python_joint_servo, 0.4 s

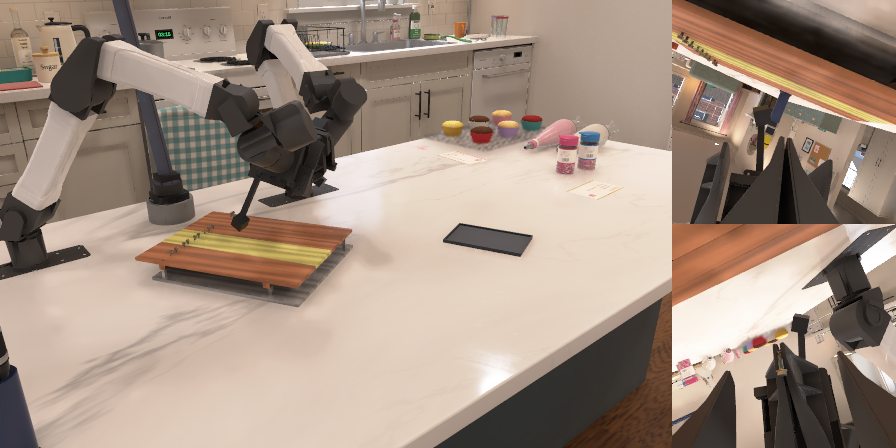R joints 46 35 76 44 28 -49, 292 133 872, -49 76 -43, -87 -45 21, 70. L joints 5 -31 151 16 35 -26, 280 154 860, 34 -85 -41, 87 45 -21, 2. Camera 1176 -420 1209, -75 55 -37, 60 80 -3
right.servo_j([0.802, 0.608, 1.325, 0.776, 0.494, -0.852])
right.gripper.move(0.070)
left.servo_j([0.082, -0.540, 2.629, 0.274, 0.615, -0.462])
left.gripper.move(0.002)

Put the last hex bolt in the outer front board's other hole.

right.servo_j([0.802, 0.608, 1.326, 0.773, 0.494, -0.848])
right.gripper.move(0.012)
left.gripper.move(0.000)
